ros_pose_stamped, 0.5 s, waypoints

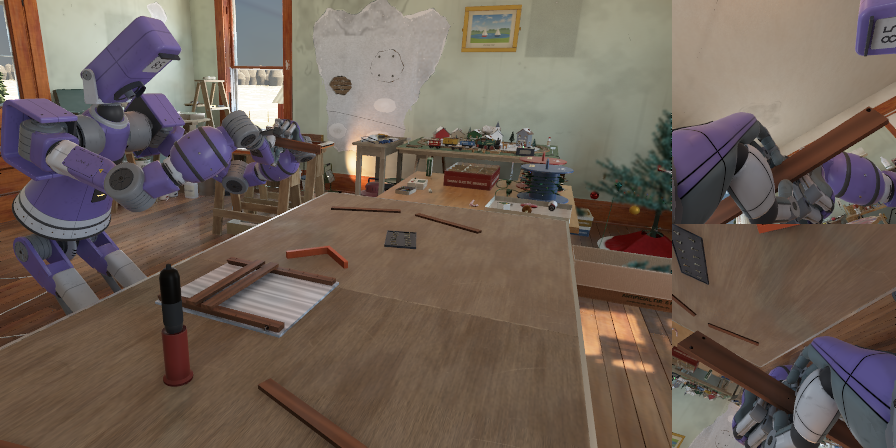R 568 175 1070, -8 96 26, -18 24 -95, 23, tips 17 20 106, 17 74 107, 6 44 74, -10 40 66. L 559 158 1070, 8 -96 -27, -17 26 -95, 11, tips 17 -28 107, 18 -64 108, 6 -45 63, -10 -43 55. Base. Camera 1259 -990 1237, -38 88 -29, 91 41 2
right_pose: {position: {x: 0.5682, y: 0.1749, z: 1.0704}, orientation: {x: -0.608, y: 0.023, z: 0.097, w: 0.788}}
right_gripper: {position: 0.0233}
right_thumb: {thumb_x: 0.0167, thumb_y: 0.0203, thumb_z: 0.1061}
right_index: {index_x: 0.0167, index_y: 0.0736, index_z: 0.1073}
right_middle: {middle_x: 0.0063, middle_y: 0.0437, middle_z: 0.0743}
right_ring: {ring_x: -0.0100, ring_y: 0.0403, ring_z: 0.0662}
left_pose: {position: {x: 0.5595, y: 0.1579, z: 1.0699}, orientation: {x: 0.090, y: -0.792, z: 0.603, w: 0.020}}
left_gripper: {position: 0.0111}
left_thumb: {thumb_x: 0.0170, thumb_y: -0.0284, thumb_z: 0.1068}
left_index: {index_x: 0.0175, index_y: -0.0643, index_z: 0.1080}
left_middle: {middle_x: 0.0063, middle_y: -0.0447, middle_z: 0.0629}
left_ring: {ring_x: -0.0103, ring_y: -0.0430, ring_z: 0.0555}
base: {forward: 0.0000, left: 0.0000, turn_left: 0.000}

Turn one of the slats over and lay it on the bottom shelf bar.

right_pose: {position: {x: 0.5684, y: 0.1745, z: 1.0705}, orientation: {x: -0.608, y: 0.024, z: 0.096, w: 0.788}}
right_gripper: {position: 0.0147}
right_thumb: {thumb_x: 0.0167, thumb_y: 0.0253, thumb_z: 0.1061}
right_index: {index_x: 0.0168, index_y: 0.0656, index_z: 0.1073}
right_middle: {middle_x: 0.0063, middle_y: 0.0437, middle_z: 0.0739}
right_ring: {ring_x: -0.0100, ring_y: 0.0404, ring_z: 0.0660}
left_pose: {position: {x: 0.5595, y: 0.1579, z: 1.0700}, orientation: {x: 0.090, y: -0.792, z: 0.603, w: 0.020}}
left_gripper: {position: 0.0000}
left_thumb: {thumb_x: 0.0166, thumb_y: -0.0334, thumb_z: 0.1045}
left_index: {index_x: 0.0187, index_y: -0.0578, index_z: 0.1052}
left_middle: {middle_x: 0.0063, middle_y: -0.0445, middle_z: 0.0631}
left_ring: {ring_x: -0.0103, ring_y: -0.0429, ring_z: 0.0554}
